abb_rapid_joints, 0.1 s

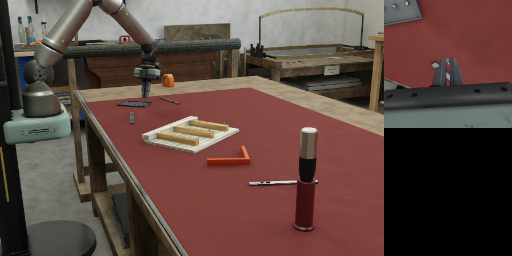R joints -4 32 14 104 -16 58 -20, 496 89 76, -17 -16 -97, 72 -70 -1, 6. Torso joints 430. Base. Camera -23 -1872 496, 34 90 -28, 93 -36 -2
MoveAbsJ [-3.7,32.3,13.7,104.1,-16.2,57.8,-19.5], vmax, fine, tool0;
g_MoveTo 6.1;
Set_torso [430.1];
Set_base [0.0,0.0,0.0];

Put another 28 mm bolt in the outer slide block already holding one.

MoveAbsJ [5.3,28.6,14.8,108.6,-13.5,48.9,-29.1], vmax, fine, tool0;
g_MoveTo 0.1;
